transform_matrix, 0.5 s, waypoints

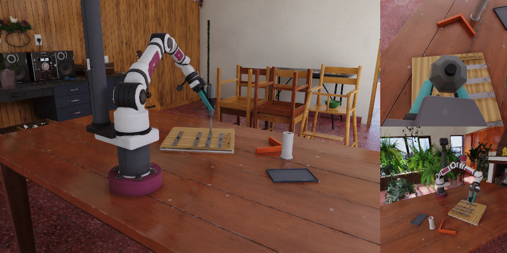R 535 77 152, 19 -52 -83, -94 -34 0, 34. Camera -596 -710 457, 75 60 -28, 63 -78 -1
matrix: 0.281 -0.940 0.191 0.535 -0.780 -0.340 -0.525 0.077 0.559 -0.001 -0.829 0.152; gripper: 0.034

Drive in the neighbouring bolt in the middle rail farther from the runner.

matrix: 0.281 -0.941 0.191 0.515 -0.780 -0.340 -0.526 0.112 0.560 -0.001 -0.829 0.166; gripper: 0.020
